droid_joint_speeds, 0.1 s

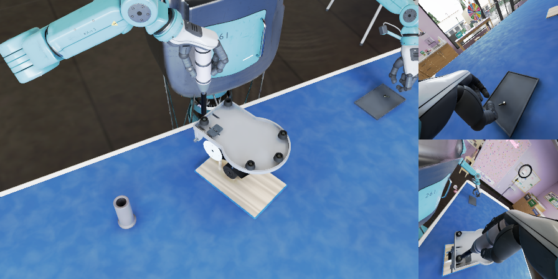R joints 99 71 -54 133 119 -76 -1, 333 -186 367, -2 6 -100, 35 94 5, 27, tips 7 28 123, 25 68 125, 6 71 125. L joints -34 58 34 102 89 -52 -26, 355 493 46, -4 -17 -99, -98 22 0, 4, tips 18 -33 106, 18 -61 107, 6 -43 74. Torso joints 270. Base. Camera 963 -477 980, -56 28 -78, 44 90 0

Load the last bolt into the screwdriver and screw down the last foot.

[0.00, 0.00, 0.00, 0.00, 0.00, 0.00, 0.00, 0.88, 0.000, 0.000, 0.000, 0.000, 0.000, 0.000, 0.000, 0.000, 0.000, 0.17, -0.04, -0.33, -0.11, -0.08, 0.18, -0.06, 0.96, 0.000, 0.000, 0.000, 0.000, 0.000, 0.000, 0.000, 0.000, 0.000, 0.000, 0.000, 0.000, 0.00]
